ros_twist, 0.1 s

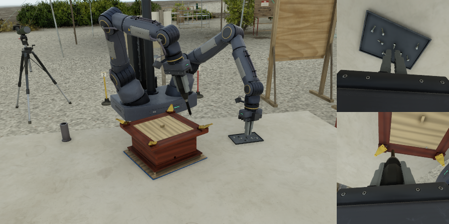R 523 -99 322, 3 26 -97, -95 -29 -11, 31. L 541 261 40, 1 -6 -100, -1 100 -6, 7. Base. Camera 1470 -656 659, -83 42 -37, 47 88 -3

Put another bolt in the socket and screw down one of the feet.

right_twist: {linear: {x: 0.010, y: -0.180, z: -0.016}, angular: {x: -0.31, y: 0.03, z: 0.00}}
right_gripper: {position: 0.021}
left_twist: {linear: {x: -0.005, y: 0.007, z: -0.020}, angular: {x: 0.15, y: -0.04, z: -0.30}}
left_gripper: {position: 0.011}
cmd_vel: {linear: {x: 0.000, y: 0.000}, angular: {z: 0.00}}
